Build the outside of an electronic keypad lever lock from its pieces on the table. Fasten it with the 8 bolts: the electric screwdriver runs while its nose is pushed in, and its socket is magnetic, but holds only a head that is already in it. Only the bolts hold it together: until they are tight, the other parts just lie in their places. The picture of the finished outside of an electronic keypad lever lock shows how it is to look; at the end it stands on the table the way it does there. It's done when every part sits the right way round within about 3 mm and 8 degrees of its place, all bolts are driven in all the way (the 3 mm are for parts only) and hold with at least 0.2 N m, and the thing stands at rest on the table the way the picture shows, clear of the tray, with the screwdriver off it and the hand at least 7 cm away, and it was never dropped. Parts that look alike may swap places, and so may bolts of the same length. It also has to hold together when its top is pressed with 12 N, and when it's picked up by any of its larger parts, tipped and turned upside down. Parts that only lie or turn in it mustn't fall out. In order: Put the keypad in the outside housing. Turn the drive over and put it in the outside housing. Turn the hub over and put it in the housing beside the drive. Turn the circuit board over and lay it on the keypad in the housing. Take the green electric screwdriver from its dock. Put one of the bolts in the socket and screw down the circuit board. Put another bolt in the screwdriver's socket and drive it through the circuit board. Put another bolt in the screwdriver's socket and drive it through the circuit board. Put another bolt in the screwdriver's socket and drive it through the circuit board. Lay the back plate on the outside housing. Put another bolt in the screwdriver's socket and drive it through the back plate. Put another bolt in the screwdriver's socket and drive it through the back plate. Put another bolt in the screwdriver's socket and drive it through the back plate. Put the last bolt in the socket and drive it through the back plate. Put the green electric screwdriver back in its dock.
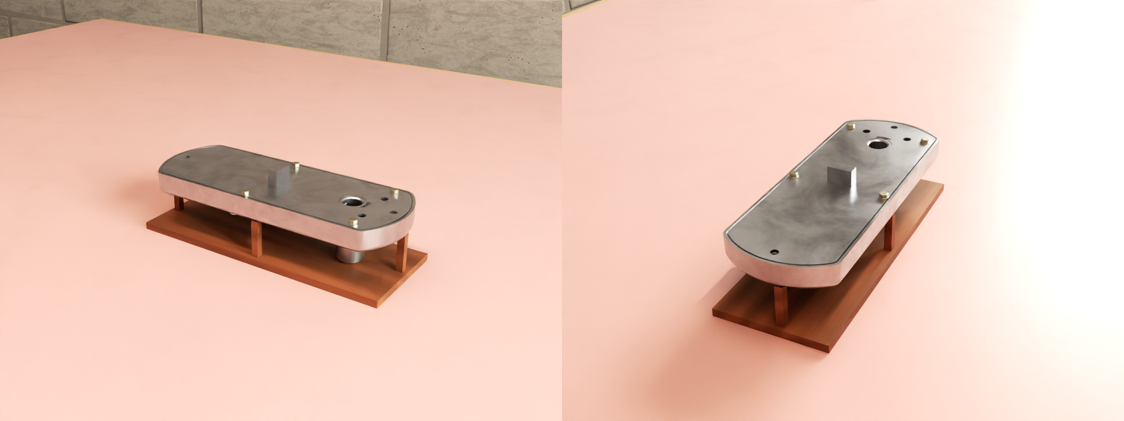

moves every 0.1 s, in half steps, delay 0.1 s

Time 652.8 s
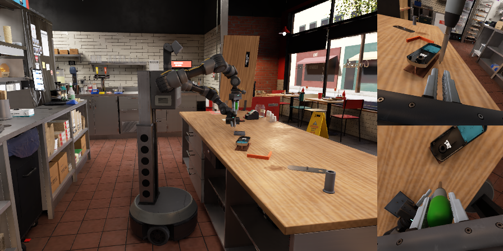C512 R588567739502600498435500424035e549482694 L588598750493523403400500507010e551543854

L498446499
L498460499
L498474499
L500488500
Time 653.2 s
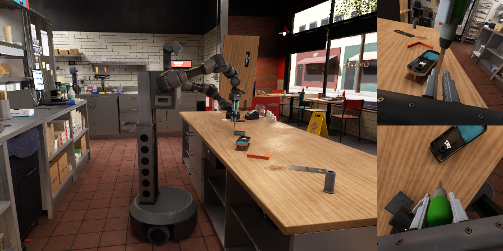C512 R588567739502600498435500424035e549482694 L588588750494523403400501507010e551536857

hold
L500498500
hold
hold
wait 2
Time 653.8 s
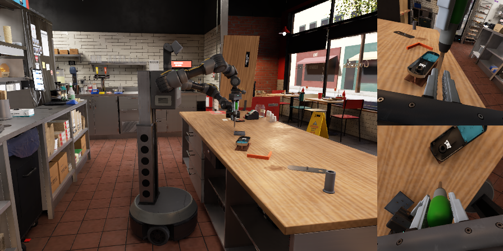C512 R588567739502600498435500424035e549482694 L588586750493522403400501507010e551535858

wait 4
L500500500501500503500
L500500500502500505500
L502502501502498508500
L503504499504496514500
L504506500506494519500e506492494
